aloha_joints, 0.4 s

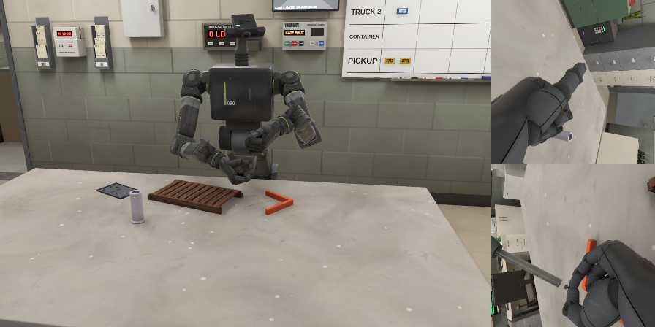R joints 41 3 -36 75 67 -43 83, 570 140 127, -5 99 11, 75 11 -65, 0, tips 18 39 106, 19 51 108, 7 45 63, -10 42 56, -22 42 51. L joints 59 17 -17 68 72 -56 84, 711 108 295, 22 -97 12, -80 -11 59, 0, tips 68 -94 80, 22 -43 74, 5 -37 69, -11 -36 67, -29 -45 74. Torso joints 248. Base. Camera 1980 340 618, -94 -16 -31, -16 99 -1
[1.028, 0.303, -0.292, 1.190, 1.256, -0.979, 1.463, 0.00, 0.068, -0.094, 0.080, 0.022, -0.043, 0.074, 0.005, -0.037, 0.069, -0.011, -0.036, 0.067, -0.029, -0.045, 0.074, 0.716, 0.056, -0.633, 1.317, 1.171, -0.746, 1.454, 0.00, 0.018, 0.039, 0.106, 0.019, 0.051, 0.108, 0.007, 0.045, 0.063, -0.010, 0.042, 0.056, -0.022, 0.042, 0.051, 0.248, 0.000, 0.000, 0.000]

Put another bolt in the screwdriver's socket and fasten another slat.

[1.030, 0.304, -0.295, 1.191, 1.253, -0.983, 1.468, 0.00, 0.065, -0.095, 0.080, 0.022, -0.044, 0.070, 0.005, -0.039, 0.064, -0.011, -0.037, 0.064, -0.029, -0.046, 0.073, 0.731, 0.050, -0.630, 1.307, 1.171, -0.753, 1.459, 0.00, 0.019, 0.043, 0.103, 0.020, 0.049, 0.107, 0.007, 0.045, 0.063, -0.011, 0.043, 0.056, -0.021, 0.041, 0.051, 0.248, 0.000, 0.000, 0.000]
